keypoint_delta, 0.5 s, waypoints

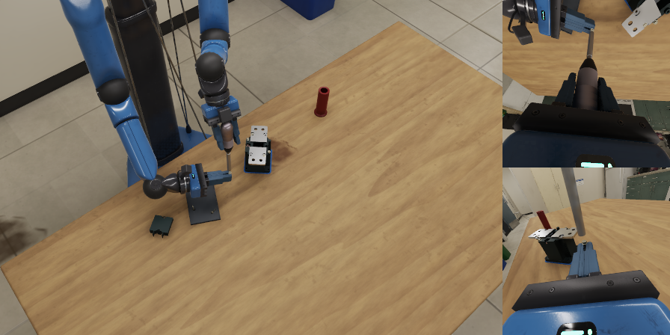R -83 1265 874, 96 11 25, 25 -1 -97, 3. L -71 1088 870, 19 89 -42, 91 0 41, 39. Base. Camera 1359, -1 81 58, 100 1 0

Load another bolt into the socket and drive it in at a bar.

R500500500501500496499500505 L500506500466500485535500516
